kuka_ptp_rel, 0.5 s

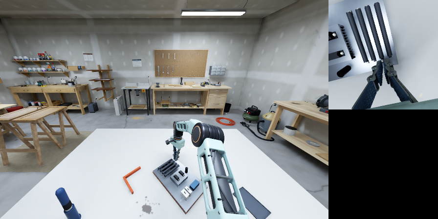R joints 6 60 18 62 -15 62 -118, 665 45 54, -3 3 -100, 78 63 0, 6. Torso joints 307. Base. Camera 13 135 721, 93 0 -37, 0 -100 0

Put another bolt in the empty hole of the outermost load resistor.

PTP_REL {A1 -0.10, A2 0.46, A3 -0.08, A4 0.42, A5 -0.13, A6 -0.87, A7 0.20}
GRIP(4.4)
